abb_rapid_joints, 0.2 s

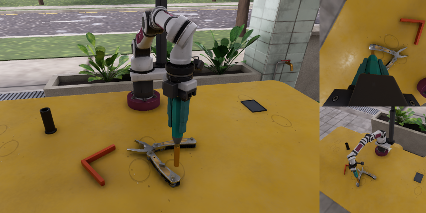R joints -4 55 37 -35 105 28, 545 37 210, 1 -1 -100, -84 -55 0, 30. Camera 1041 -95 548, -87 15 -48, 17 99 0
MoveAbsJ [-4.4,55.4,37.2,-34.5,105.4,27.7], vmax, fine, tool0;
g_MoveTo 30.1;

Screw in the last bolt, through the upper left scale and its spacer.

MoveAbsJ [-3.1,59.5,30.5,-35.7,108.1,18.6], vmax, fine, tool0;
g_MoveTo 0.0;
